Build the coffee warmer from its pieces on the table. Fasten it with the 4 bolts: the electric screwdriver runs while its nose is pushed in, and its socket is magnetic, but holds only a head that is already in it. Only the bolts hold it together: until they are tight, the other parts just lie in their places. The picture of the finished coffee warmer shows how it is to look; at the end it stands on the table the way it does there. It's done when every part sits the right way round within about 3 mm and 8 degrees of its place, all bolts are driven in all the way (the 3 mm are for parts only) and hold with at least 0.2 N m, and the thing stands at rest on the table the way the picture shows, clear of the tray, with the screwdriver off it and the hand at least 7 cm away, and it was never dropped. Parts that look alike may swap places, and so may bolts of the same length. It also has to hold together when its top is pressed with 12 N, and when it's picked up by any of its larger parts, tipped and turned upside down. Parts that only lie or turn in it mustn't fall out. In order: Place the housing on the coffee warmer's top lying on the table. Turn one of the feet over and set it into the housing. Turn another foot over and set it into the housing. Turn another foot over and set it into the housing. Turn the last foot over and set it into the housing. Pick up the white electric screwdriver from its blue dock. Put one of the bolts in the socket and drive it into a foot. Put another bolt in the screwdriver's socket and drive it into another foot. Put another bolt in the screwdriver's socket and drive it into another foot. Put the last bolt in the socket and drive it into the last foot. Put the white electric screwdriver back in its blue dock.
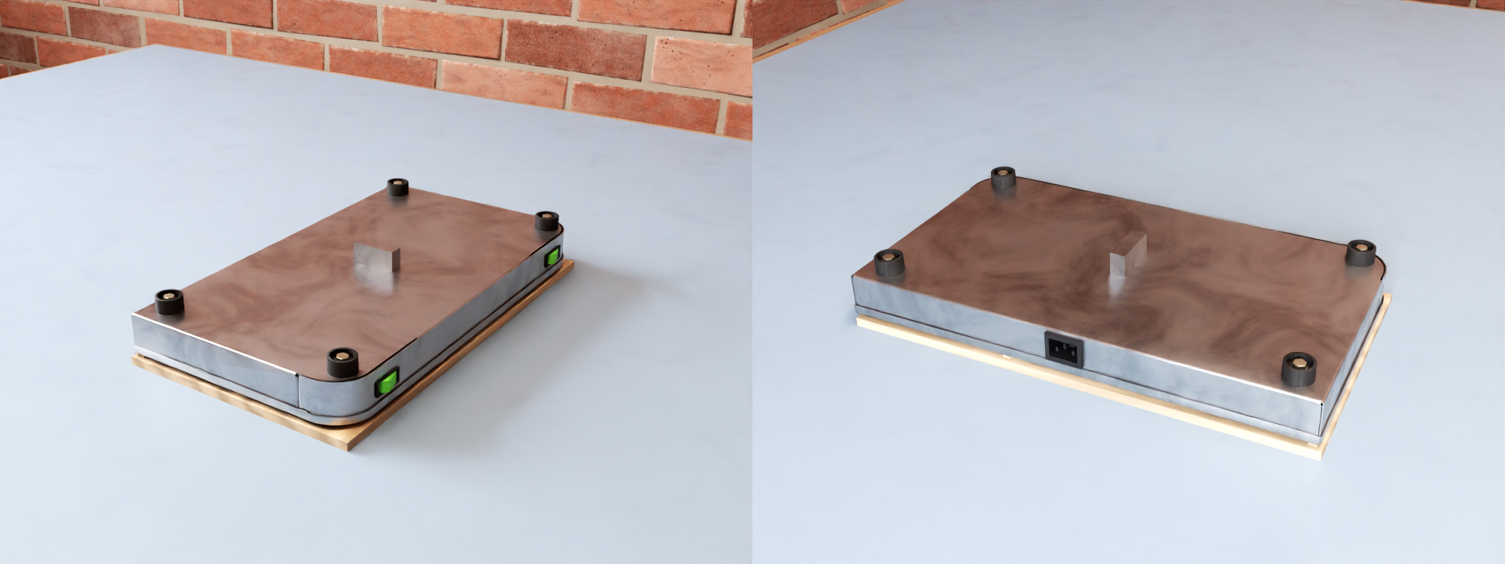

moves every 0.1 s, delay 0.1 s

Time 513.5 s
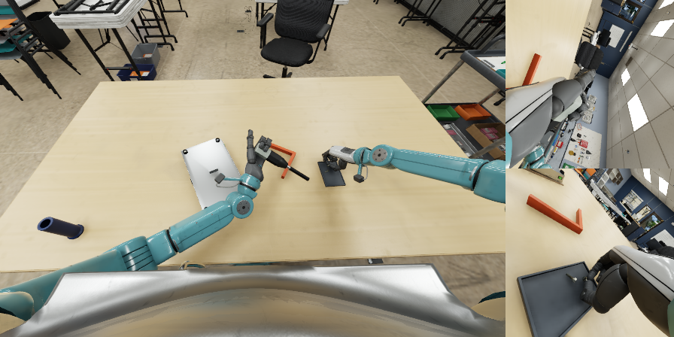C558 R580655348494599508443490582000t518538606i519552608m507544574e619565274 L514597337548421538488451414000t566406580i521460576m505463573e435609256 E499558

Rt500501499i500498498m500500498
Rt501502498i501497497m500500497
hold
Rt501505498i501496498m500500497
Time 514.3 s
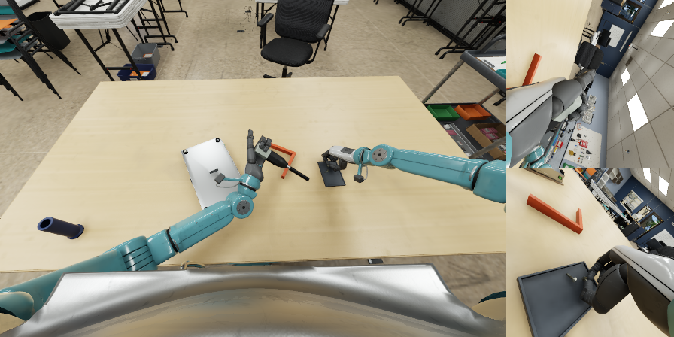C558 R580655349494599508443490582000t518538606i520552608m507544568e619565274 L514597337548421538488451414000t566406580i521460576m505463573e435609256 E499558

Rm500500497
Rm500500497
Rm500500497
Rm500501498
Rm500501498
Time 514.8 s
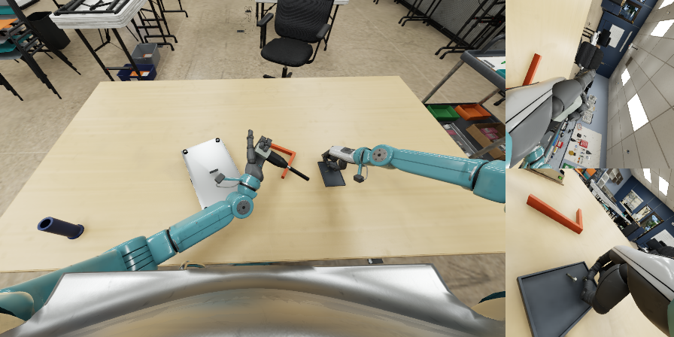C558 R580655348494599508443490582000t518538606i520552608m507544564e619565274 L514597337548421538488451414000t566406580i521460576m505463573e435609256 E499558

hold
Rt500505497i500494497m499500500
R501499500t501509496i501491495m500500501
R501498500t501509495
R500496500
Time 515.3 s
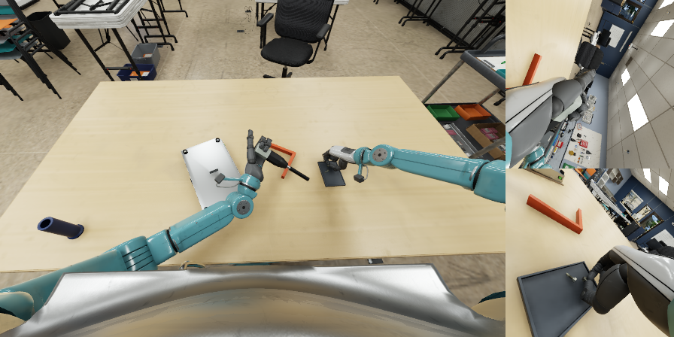C558 R580654348494599508443490582000t518538605i519551608m506545563e619565274 L514597337548421538488451414000t566406580i521460576m505463573e435609256 E499558

R499495500t501509495i502491494
R499493500m500500499
R499491499499501501500
R497489498497502502500
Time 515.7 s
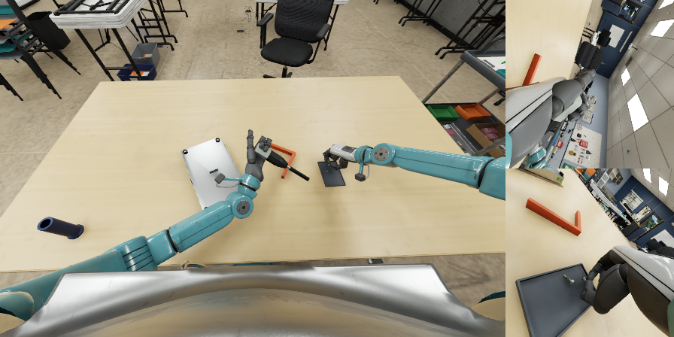C558 R580652348494599508443490582000t518538605i519551608m507545563e619563274 L514597337548421538488451414000t566406580i521460576m505463573e435609256 E499558

R496488497496503502500
R495486495495504503500
R494485493494506504500
R492484492493507505500
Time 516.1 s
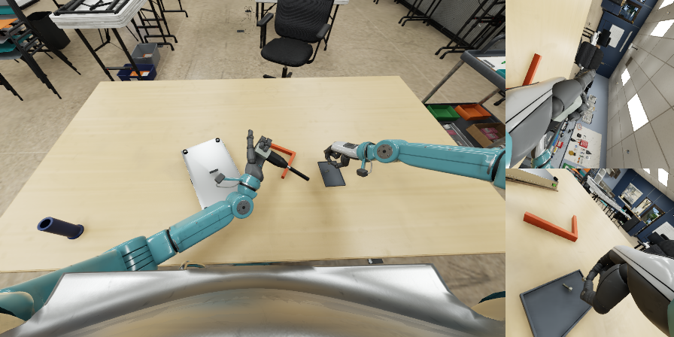C558 R578647346490599502448493585000t518538605i519551608m507545562e621557275 L514597337548421538488451414000t566406580i521460576m505463573e435609256 E499558

R491485491492508505500
R490487488491509506500
R489488487490510507500
R488489486490511507500e505496493
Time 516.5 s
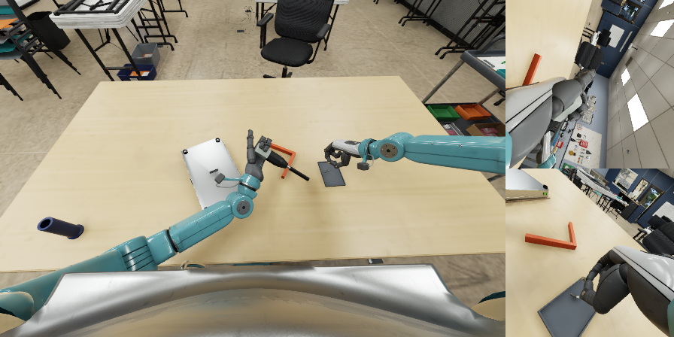C558 R574641342482598493459499591000t518538605i519551608m507545562e622550275 L514597337548421538488451414000t566406580i521460576m505463573e435609256 E499558

R488490486491512507500
R489492485492512507500
R489494485492512507500
R490496484492513507500
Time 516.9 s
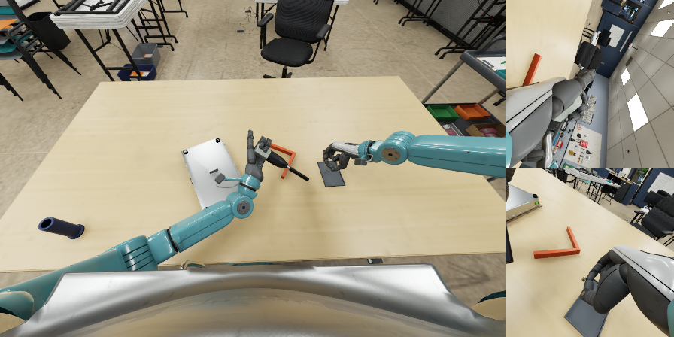C557 R568634339470594484473508596000t518538605i519551608m507545562e624546277 L513595340547421539489451414000t566406580i521460576m505463573e435606257 E499558

R490497483493514508500
R491499483494514508500t502509496
R491499483494514507500
R491499482494514507500
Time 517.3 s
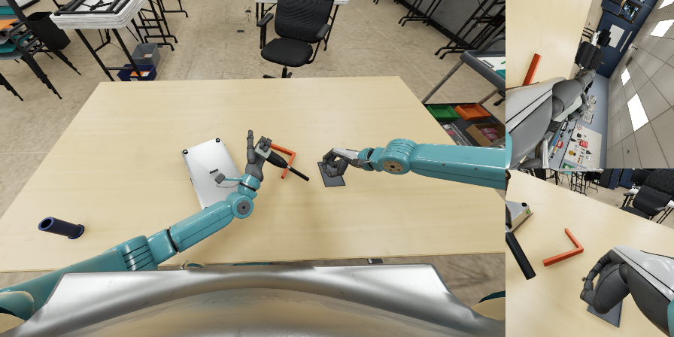C557 R563633332457589482491516598000t518539606i519551608m507545562e627547272 L513594340547421539489451414000t566406580i521460576m505463573e435606257 E499558

R490499482495513508500
R488499483496512507500
R487498484496512506500
R487497486496510506500
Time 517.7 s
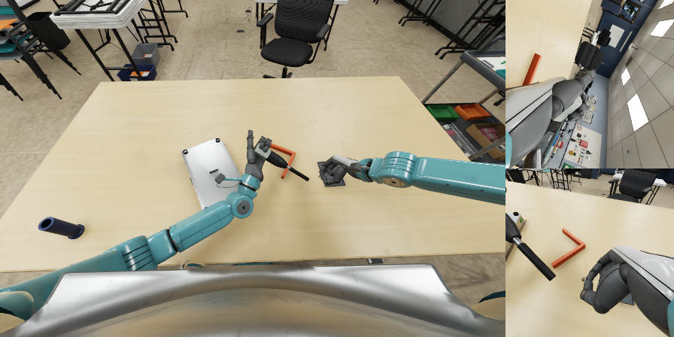C557 R558632325446583485508523597000t518539606i519551608m507545562e629550266 L513594340547421539489451414000t566406580i521461576m505463573e435606257 E499558

R488497488497509506500
R489498490498507504500
R490499491498505503500
R491498494498503503500
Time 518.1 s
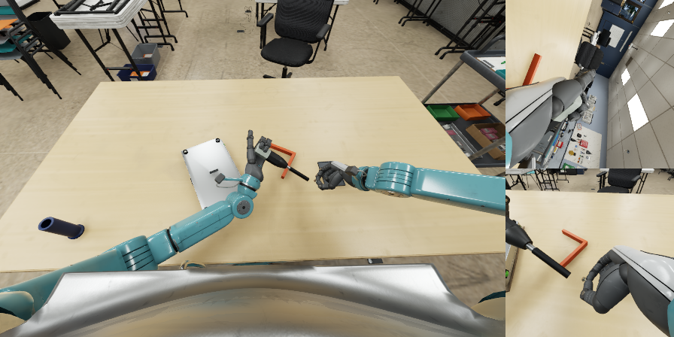C557 R553631320439578489518528594000t518539606i519551608m507545562e630553263 L513594340547421539489451414000t566406580i521461576m505463573e435606257 E499558

R494498496499502502500
R495499498
R497499499500501500500
hold
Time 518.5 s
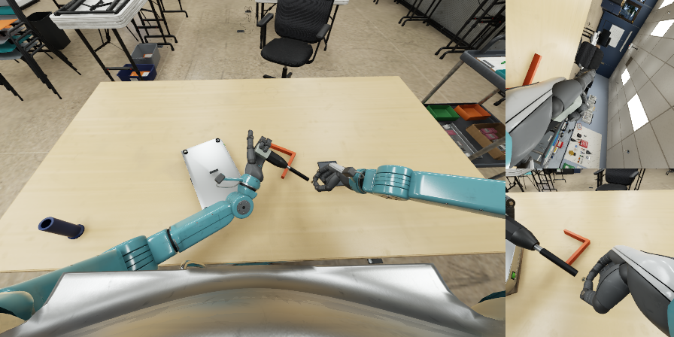C557 R551630319437577489519529594000t518539606i519551608m507545562e630554263 L513594340547421539489451414000t566406580i521461576m505463573e435606257 E499558

hold
hold
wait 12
R499500500502501499500
R499500499505502498500
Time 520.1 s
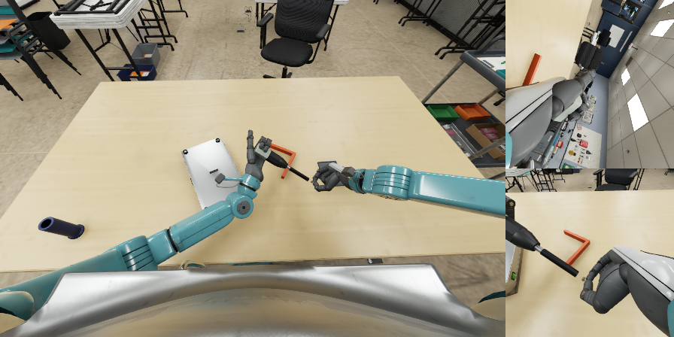C557 R551630319437577490520529594000t518539606i519551608m507545562e630554263 L513594340547421539489451414000t566406580i521461576m505463573e435606257 E499558

R499499499508503497500
R499499499510505496500
R499499500512506495500
R498499500513506495500
